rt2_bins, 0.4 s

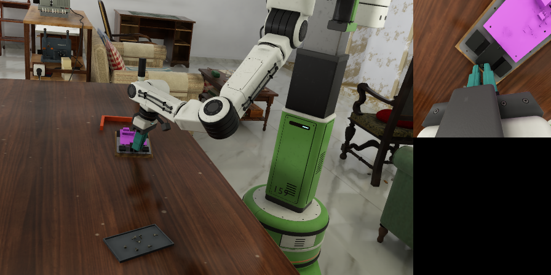R 521 -394 43, 5 -23 -97, -98 -20 0, 10. Base. Camera 1533 517 629, -79 -49 -36, -56 82 13

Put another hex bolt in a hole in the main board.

0 128 130 138 128 128 128 228 128 128 128
